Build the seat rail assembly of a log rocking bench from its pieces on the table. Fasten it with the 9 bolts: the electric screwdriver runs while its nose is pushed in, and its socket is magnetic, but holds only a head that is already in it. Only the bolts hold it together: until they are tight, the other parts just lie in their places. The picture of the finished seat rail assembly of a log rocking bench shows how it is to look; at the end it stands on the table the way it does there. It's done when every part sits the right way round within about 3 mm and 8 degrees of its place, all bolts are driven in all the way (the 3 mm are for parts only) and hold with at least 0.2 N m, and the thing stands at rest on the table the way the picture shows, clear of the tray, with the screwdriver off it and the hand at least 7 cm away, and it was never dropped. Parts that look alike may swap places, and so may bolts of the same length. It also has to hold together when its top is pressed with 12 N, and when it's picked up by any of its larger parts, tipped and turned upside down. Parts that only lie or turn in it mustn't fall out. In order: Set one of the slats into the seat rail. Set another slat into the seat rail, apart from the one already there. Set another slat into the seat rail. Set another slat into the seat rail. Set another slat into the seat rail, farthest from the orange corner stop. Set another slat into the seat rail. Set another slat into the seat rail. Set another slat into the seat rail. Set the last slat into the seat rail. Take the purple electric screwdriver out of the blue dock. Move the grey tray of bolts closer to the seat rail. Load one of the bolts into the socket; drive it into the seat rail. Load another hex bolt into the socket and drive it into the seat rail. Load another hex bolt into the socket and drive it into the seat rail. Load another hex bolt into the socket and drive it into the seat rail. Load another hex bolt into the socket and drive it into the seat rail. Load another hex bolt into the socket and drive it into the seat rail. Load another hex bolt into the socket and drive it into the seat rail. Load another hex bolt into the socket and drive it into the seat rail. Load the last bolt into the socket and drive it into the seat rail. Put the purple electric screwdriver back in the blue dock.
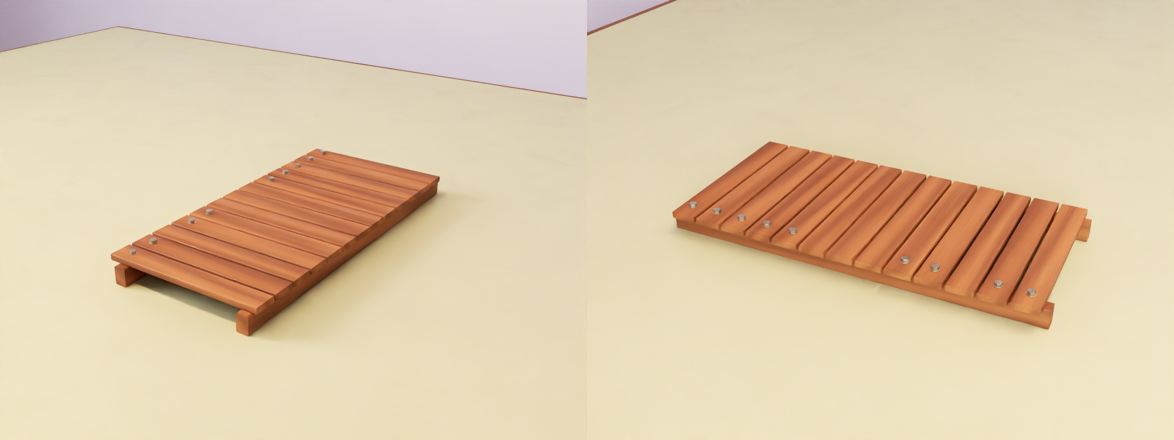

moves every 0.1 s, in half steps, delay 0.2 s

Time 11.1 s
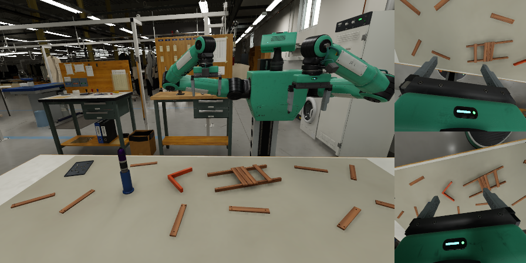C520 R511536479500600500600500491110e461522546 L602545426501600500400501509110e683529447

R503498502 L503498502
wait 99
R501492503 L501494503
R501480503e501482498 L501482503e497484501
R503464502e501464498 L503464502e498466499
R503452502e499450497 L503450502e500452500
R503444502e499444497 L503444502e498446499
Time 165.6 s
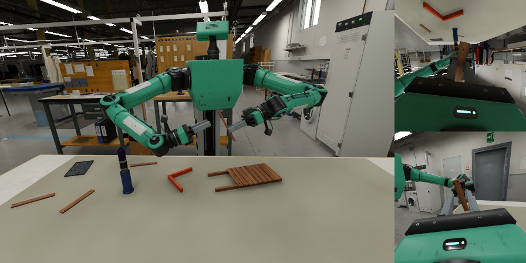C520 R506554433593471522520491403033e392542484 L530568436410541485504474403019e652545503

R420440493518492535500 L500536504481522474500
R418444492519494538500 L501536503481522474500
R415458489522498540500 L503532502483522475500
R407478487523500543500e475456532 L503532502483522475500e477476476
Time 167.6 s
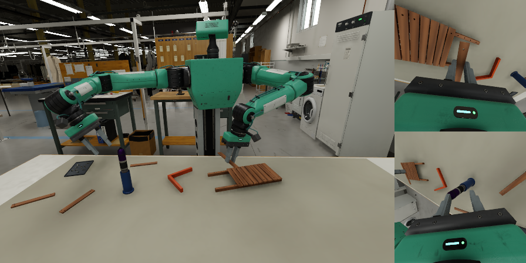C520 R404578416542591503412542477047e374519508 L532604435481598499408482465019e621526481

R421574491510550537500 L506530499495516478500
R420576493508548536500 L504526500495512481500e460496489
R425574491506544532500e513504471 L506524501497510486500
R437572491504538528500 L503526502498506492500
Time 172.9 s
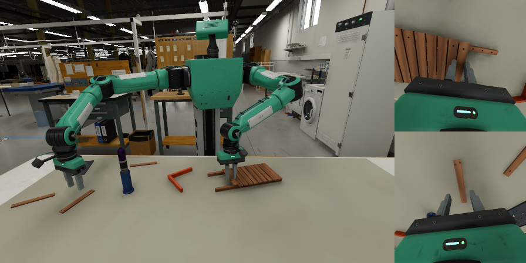C520 R375612412500600501407499538047e379523499 L534623434502600493402500479034e609532479

hold
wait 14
R501496503500500500486
R499504497
R494516487
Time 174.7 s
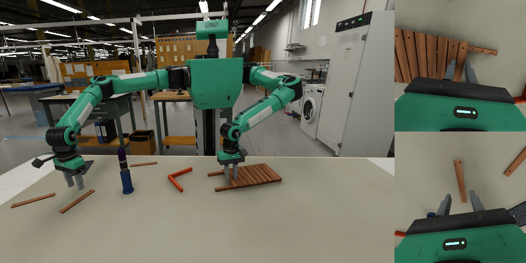C520 R375612412500600501407499538047e379523499 L534623434502600493402500479024e609532479

R488530478498502499500
R484542473
R488546478
R493544489
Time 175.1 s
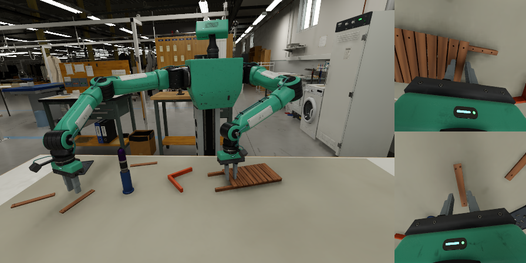C520 R373617408500600500408500538033e383526493 L534623434502600493402500479024e609532479

R495536497 L502498504
R499526502
R502512501
hold
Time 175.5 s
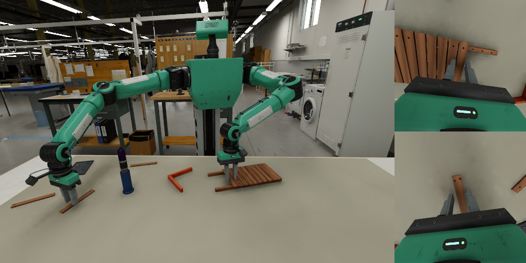C520 R371627406500600500408500538033e387531488 L534623434502600493402500479024e609532479

hold
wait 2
R501498503
hold
hold
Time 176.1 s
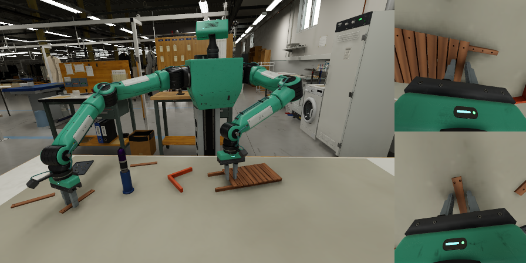C520 R371628405500600500408500538033e387531488 L534623434502600493402500479024e609532479

R502496504500500500468
hold
hold
hold
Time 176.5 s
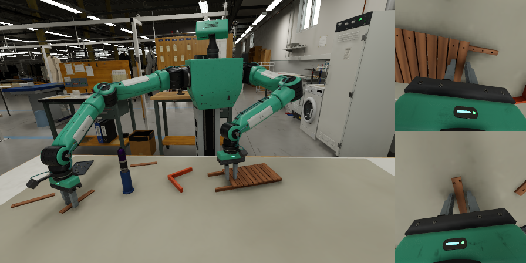C520 R371628406500600500408500538020e387531488 L534623434502600493402500479024e609532479

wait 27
R502492501 L501496503
R502472501 L501488503
R503450502 L502480501
R510426506500504493500 L501472503500502500500
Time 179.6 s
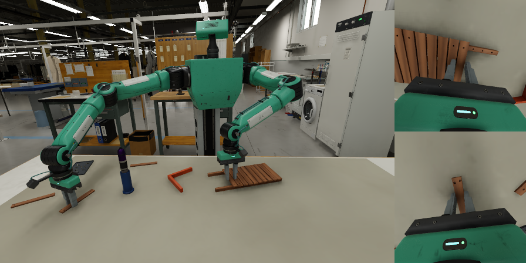C520 R371627405500600500408500538020e387530489 L534622434502600493402500479024e609531479

R521412508501506487500 L502466504501504503508
R537408509503508480500 L502460504503508507500e513480501
R555410510506508475500 L502458504504512509500
R566410515508510472500 L501452503503518514500
